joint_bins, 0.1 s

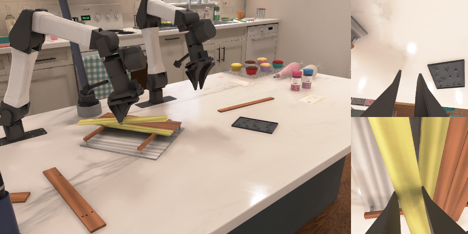R joints 44 23 84 59 84 2, 330 -16 847, 10 23 -97, -68 73 10, 31. L joints -2 -10 112 54 85 -10, 348 305 893, 41 -7 -91, 15 99 0, 22. Camera 1176 -420 1209, -75 55 -37, 60 80 -3

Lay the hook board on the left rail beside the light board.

127 134 124 130 128 139 94 128 128 128 128 129 128 74
